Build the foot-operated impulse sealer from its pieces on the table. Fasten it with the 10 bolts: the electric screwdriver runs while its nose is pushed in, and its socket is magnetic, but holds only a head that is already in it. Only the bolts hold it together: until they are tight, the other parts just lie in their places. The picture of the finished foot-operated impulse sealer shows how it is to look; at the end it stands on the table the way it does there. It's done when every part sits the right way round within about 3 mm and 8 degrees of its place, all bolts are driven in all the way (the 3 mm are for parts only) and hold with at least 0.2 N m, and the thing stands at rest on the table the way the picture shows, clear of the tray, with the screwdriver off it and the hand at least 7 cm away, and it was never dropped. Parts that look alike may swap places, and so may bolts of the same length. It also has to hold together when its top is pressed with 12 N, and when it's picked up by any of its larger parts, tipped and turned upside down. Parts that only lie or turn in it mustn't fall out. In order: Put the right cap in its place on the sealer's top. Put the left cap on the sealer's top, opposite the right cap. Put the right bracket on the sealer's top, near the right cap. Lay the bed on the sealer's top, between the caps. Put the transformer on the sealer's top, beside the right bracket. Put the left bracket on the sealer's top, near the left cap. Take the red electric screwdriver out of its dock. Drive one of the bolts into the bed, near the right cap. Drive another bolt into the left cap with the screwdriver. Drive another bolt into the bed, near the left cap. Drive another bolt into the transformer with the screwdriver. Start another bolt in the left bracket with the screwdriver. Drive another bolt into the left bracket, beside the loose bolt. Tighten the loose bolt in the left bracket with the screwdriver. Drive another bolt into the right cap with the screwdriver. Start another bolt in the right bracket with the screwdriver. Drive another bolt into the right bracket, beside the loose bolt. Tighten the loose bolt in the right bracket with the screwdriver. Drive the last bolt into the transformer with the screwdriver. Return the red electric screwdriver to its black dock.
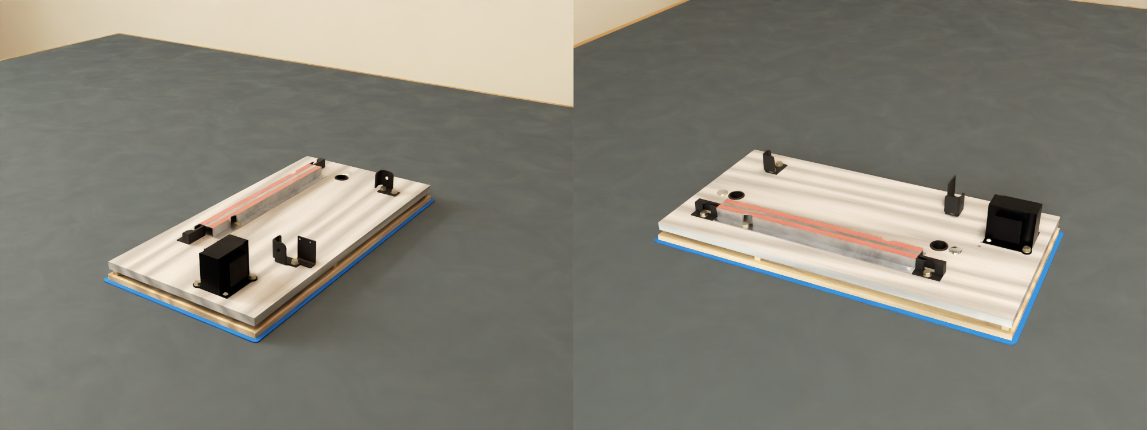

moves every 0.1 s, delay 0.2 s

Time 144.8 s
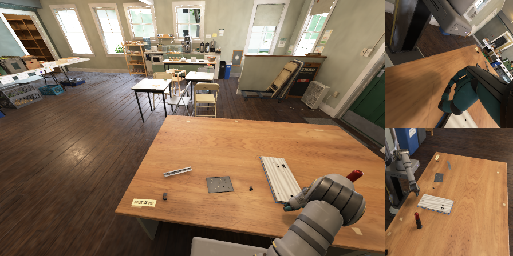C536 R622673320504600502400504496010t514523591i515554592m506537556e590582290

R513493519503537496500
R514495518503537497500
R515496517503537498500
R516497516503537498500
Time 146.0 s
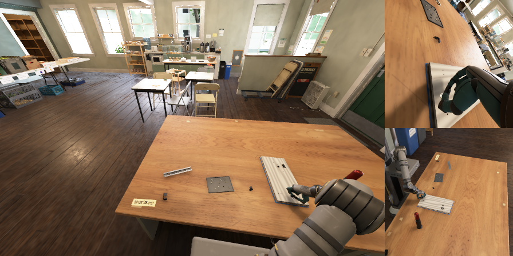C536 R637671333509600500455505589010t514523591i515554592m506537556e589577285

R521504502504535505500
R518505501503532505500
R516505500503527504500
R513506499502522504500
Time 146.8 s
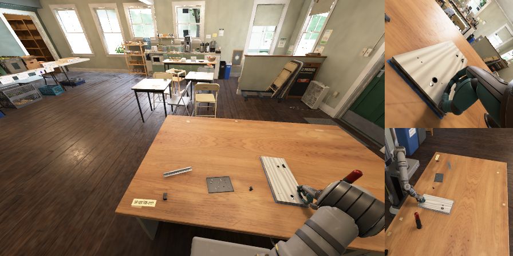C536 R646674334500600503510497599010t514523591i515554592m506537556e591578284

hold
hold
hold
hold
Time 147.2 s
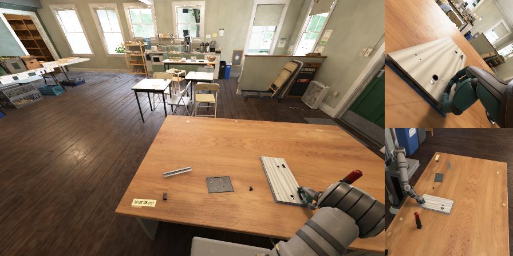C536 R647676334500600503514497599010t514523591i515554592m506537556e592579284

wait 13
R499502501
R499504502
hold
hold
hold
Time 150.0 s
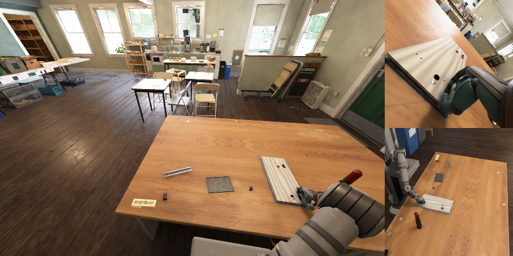C536 R646677335500600503514497599010t514523591i515554592m506537556e592579284

hold
Rt500502499
hold
hold
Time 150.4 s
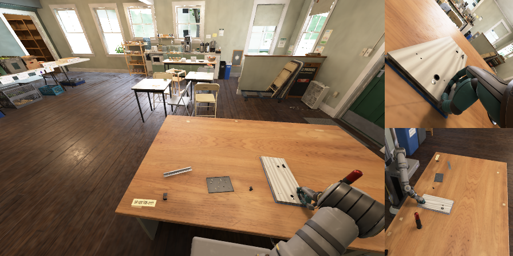C536 R646677335500600503514497599010t515522591i515553592m506537556e592579284

Rt499502499
R500500500
hold
hold
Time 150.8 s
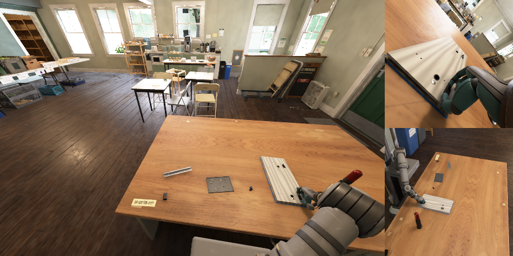C536 R646677335500600503514497599010t515523591i515553592m506537556e592579284

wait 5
Rt500501499i501497498
Ri500499500
Rt500499500i500501500
Rt500498500i500501500
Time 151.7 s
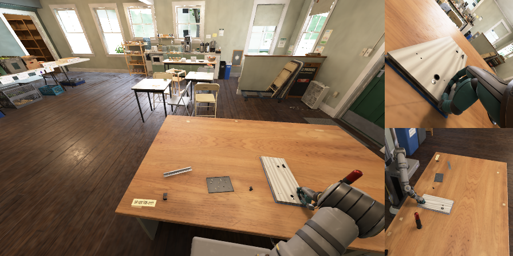C536 R646677334500600503514497599010t515523591i515553592m506537556e592579284

Rt500497500i500502499
Rt500497500i500502500
Rt499495500i499507500m500500501
Rt499497500i499506500m500499504
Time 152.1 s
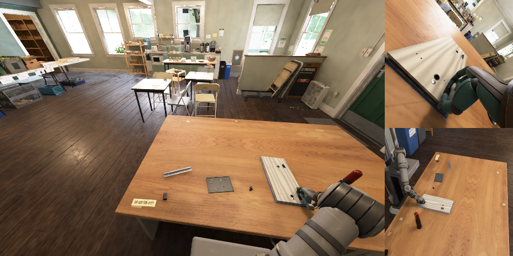C536 R646677335500600503514497599014t514520591i515555592m506537556e592579284

hold
Rm500500504
Rm500500503
R500496500t500501500
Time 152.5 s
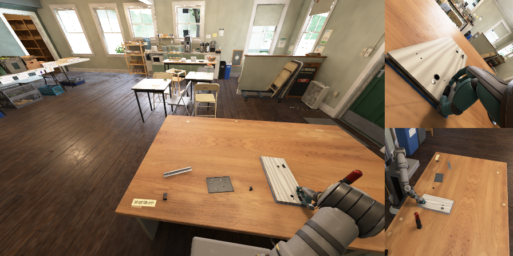C536 R646677335500600503514497599020t514517591i514561592m506536559e592579284

R500491500
R500484500
R500478500
R500472500
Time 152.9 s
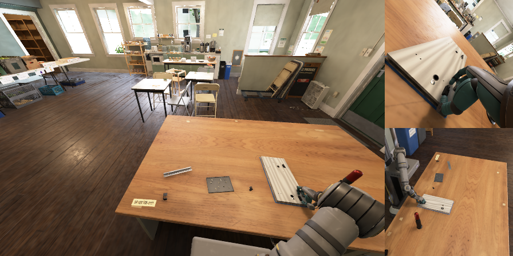C536 R646676334500600503514497599019t514518591i514562592m506536562e591578284

R499469500
R500475500
hold
hold
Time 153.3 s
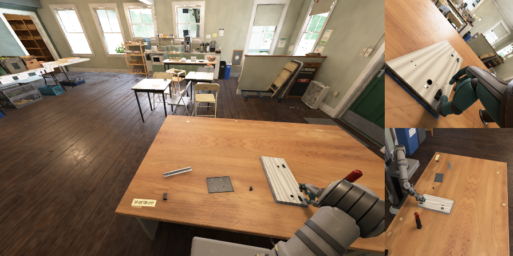C536 R646667334501600503514497599019t514518591i514562592m506536562e588574283

hold
hold
hold
hold
hold
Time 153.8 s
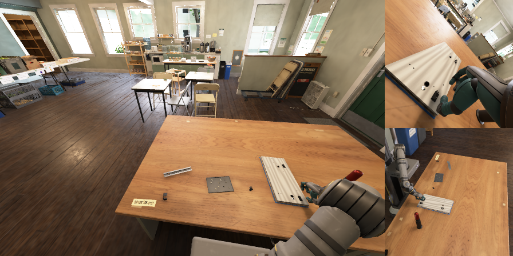C536 R646666334500600503514497599019t514518591i514562592m506536562e588573283

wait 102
R497499504500499500500t500499500
R493498509500498500500
R486497517500496500500
R478496525500494500500
R469495533500492500500t500499500i500501500
R460495540501490500500
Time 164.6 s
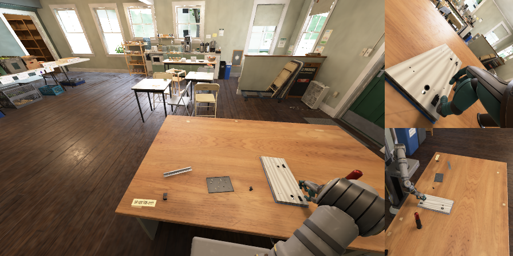C536 R643665338500600503510497599020t514517591i514562592m506536562e586573284

R452495544501488500500t500498500i500502500
R446496546501487500500
R442496546500487500500t500498500
R440497544500487500500i500501500
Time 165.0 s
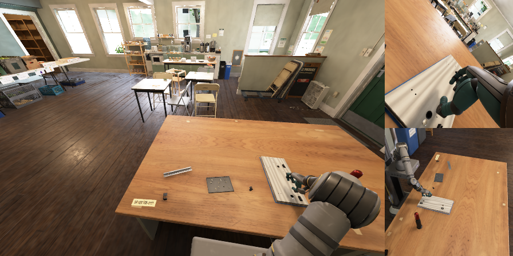C536 R631664350500600504499496600022t514515591i514563592m506536562e582571287

R438497542500486500500i499502500e478496515
R437497539500486500500t499499500
R435498536500486500500t499498500
R434498533500487500500i500501500
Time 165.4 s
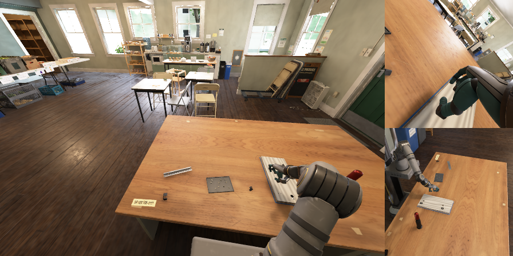C536 R613663363500600504486496599024t514514591i513565592m506536562e576570291

R432499530500486501500t500498500i500502500
R430499527500486501500i500501500
R429499523500486501500i500501500
R428499521500487500500i500501500
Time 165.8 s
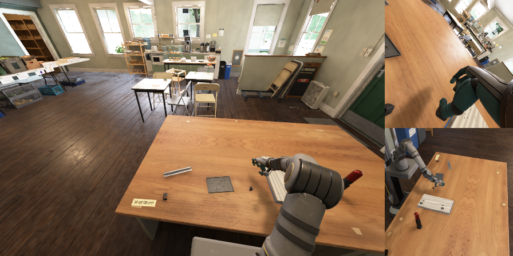C536 R593663372499600504472496596027t513512591i513567592m506536562e570569295

R428500517500487500500
R427501515500486500500
R427502511500486500500
R427503508500486501500
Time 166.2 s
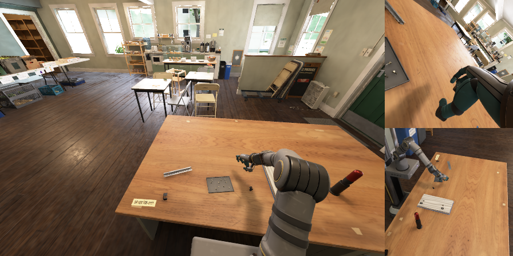C536 R572663378499600503459496591028t513512591i513567592m506536562e564568297

R427503504500486500500e478499506
R426503501500486500500
R426503497500486500500
R426503494500486500500
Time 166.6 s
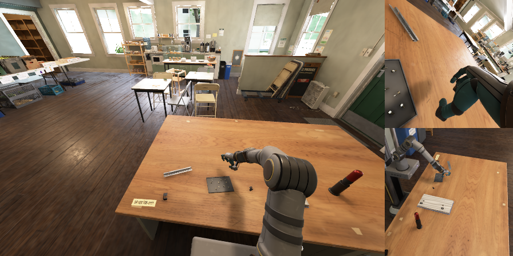C536 R550664380498600503446497584028t513512591i513567592m506536562e558568299

R427504490500486500500
R427504487500486500500
R428505483499486500500
R429505481499486500500
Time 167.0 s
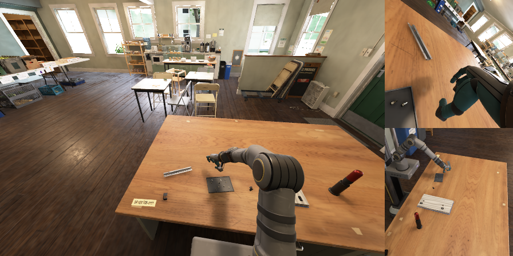C536 R528665378498600503435497576028t513512591i513568592m506536562e552567300

R430505477499486500500
R431506474500486500500e477500501
R433507471500486500500
R434507468500486500500
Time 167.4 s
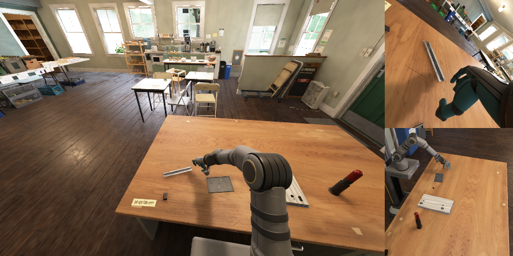C536 R507666372498600502425498566028t513512591i513568592m506536562e546567300

R436508465499486500500
R437508462499486500500
R440509459499486499500
R441509456500486499500
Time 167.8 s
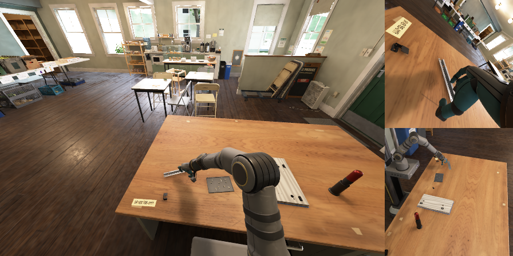C536 R487669362498600501416498554028t513512591i513568592m506536562e539568301

R446509456500486499500
R452509458500487500500
R462511464500490500500
R471514471500492500500
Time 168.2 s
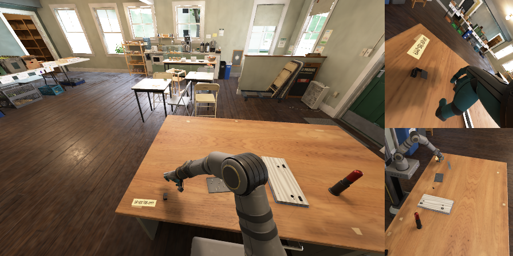C536 R470672349499600501409499542028t513512591i513568592m506536562e533569300

R481516480500495500500
R490517488
R496514494
R499511498
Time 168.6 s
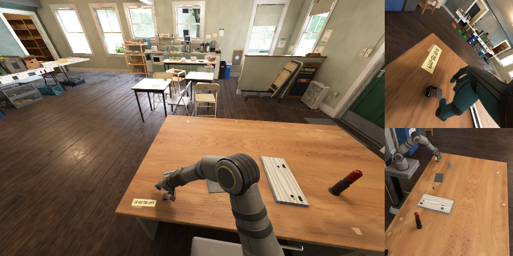C536 R463676342500600500406499535028t513512591i513568592m506536562e531572303

hold
R501503500
hold
Rt500499500
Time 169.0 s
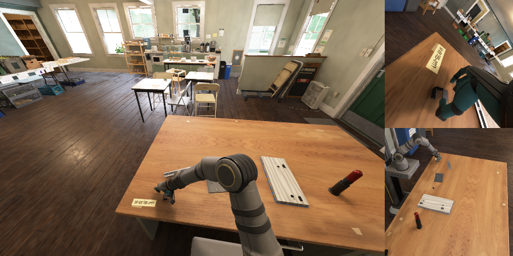C536 R462679341500600500406499535028t513512591i513568592m506536562e532574305

hold
hold
hold
hold
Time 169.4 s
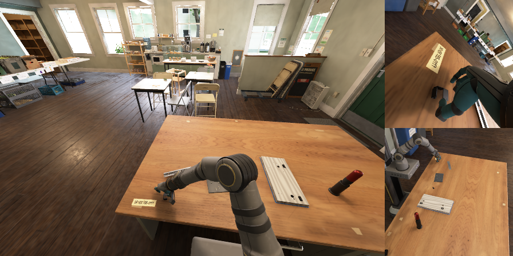C536 R463679341499600500406499535029t513511591i513568592m506536562e532574305

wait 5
R501501500
R502504499
R502506499
R502507499
R501506500
R497503501500499500500
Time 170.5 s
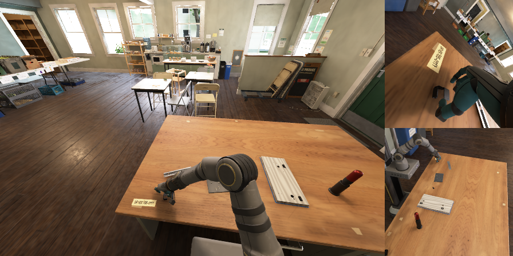C536 R463681341499600500406499535029t513511591i513568592m506536562e533576306

R493500502
R490497503
R490496504
R491495504
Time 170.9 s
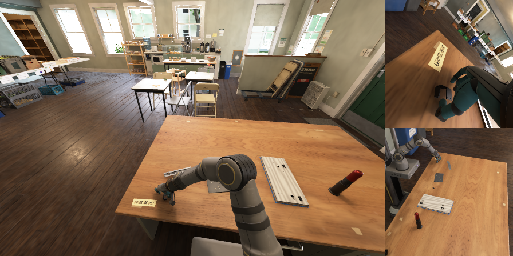C536 R462682341500600500406499534029t513511591i513568592m506536562e531577306

R493494503
R495494503
R495493502
R493493502
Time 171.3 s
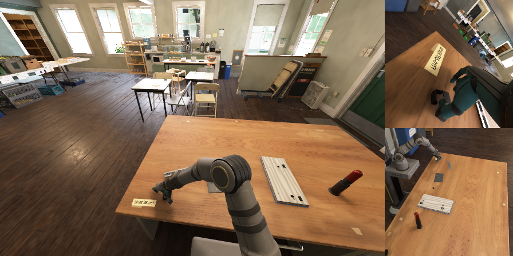C536 R459681342500600500406500534029t513511591i513568592m506536562e528576305

R491492503
R490491504
R491489504
R495486503e487493487
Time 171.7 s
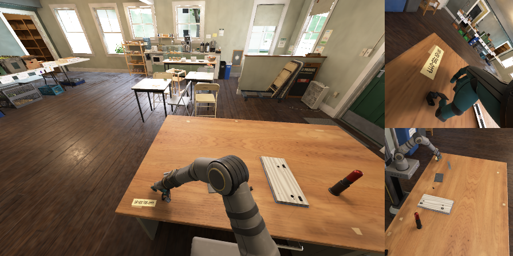C536 R457679343500600500406499534029t513511591i513568592m506536562e524575303

R498483502
R500481501
R502480500
R502478500
